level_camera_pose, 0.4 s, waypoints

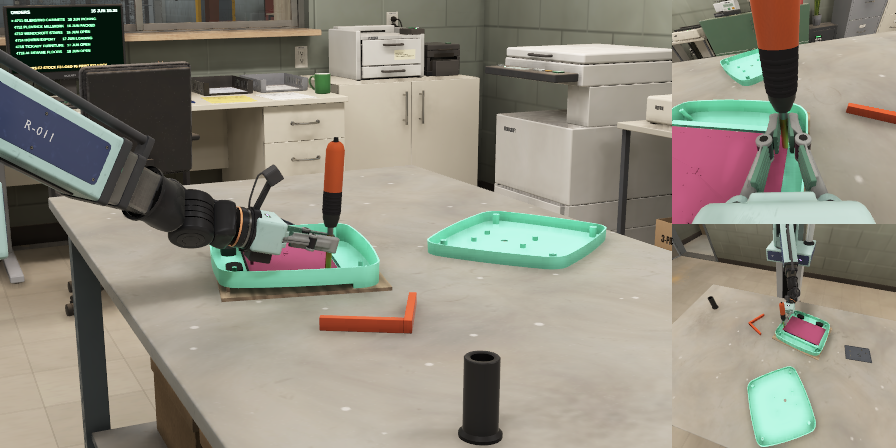R -20 395 1522, 89 26 36, 35 8 -93, 9. Base. Camera 473, 0 23 97, 100 1 0
R495599631589526536535508407009 B500500500

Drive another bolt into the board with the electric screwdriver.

R495599631586526544543508410000
